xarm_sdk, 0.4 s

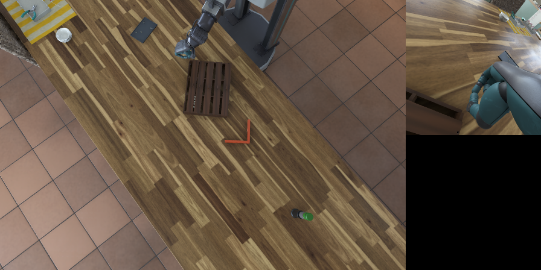R 578 134 73, -5 15 -99, 61 -78 -15, 0, tips 17 43 103, 20 54 103, 7 33 76, -8 30 69, -17 31 62. Base. Camera 926 781 1434, -11 -17 -98, -79 61 -2
arm.set_servo_cartesian([577.6, 133.6, 72.9, -171.6, -2.9, 37.4])
arm.set_gripper_position(0)
arm.move_thumb(17.2, 42.7, 102.9)
arm.move_index(19.6, 53.8, 102.5)
arm.move_middle(7.1, 33.3, 76.4)
arm.move_ring(-8.0, 30.1, 68.9)
arm.move_little(-17.4, 30.8, 61.6)
base.move(0.0, 0.0, 0.0)

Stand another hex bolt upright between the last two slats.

arm.set_servo_cartesian([550.8, 207.8, 70.5, -170.1, -1.5, 45.0])
arm.move_thumb(17.0, 43.8, 102.1)
arm.move_index(19.9, 52.7, 101.5)
arm.move_middle(7.1, 33.3, 75.9)
arm.move_ring(-8.3, 30.4, 68.2)
arm.move_little(-16.2, 31.0, 61.9)
